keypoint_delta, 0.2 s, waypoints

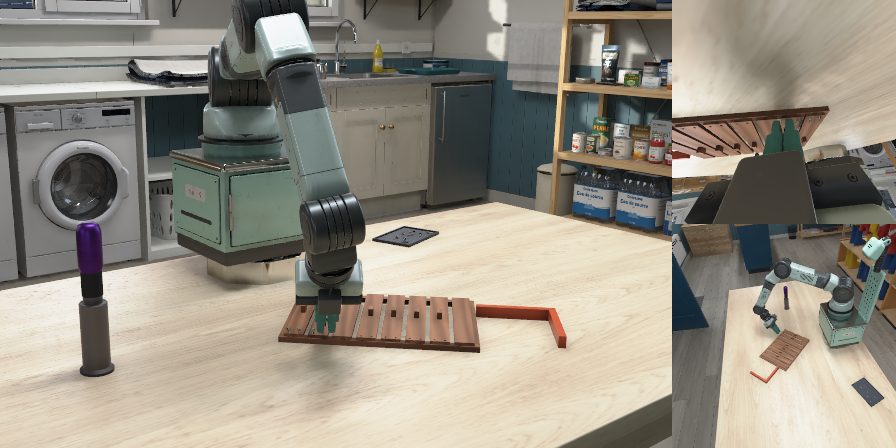R -11 441 1183, -4 83 56, -100 0 -6, 6. Camera 1243, 0 24 97, 100 -1 0

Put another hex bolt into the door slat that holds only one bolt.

R498506501494500499506500500
